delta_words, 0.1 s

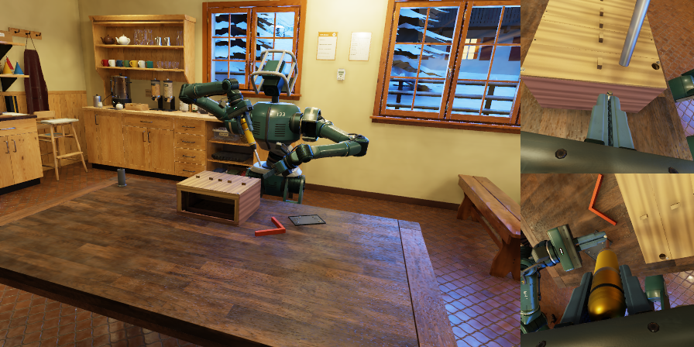R -48 213 1470, 40 89 -21, -76 45 46, 31. L 47 402 1412, -70 60 38, 48 0 88, 2. Base. Camera 1369, 1 27 96, 100 -5 0

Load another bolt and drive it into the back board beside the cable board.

R right 2 down 3 near 1 tipaway 0 close 31 L right 0 close 2 B500500500
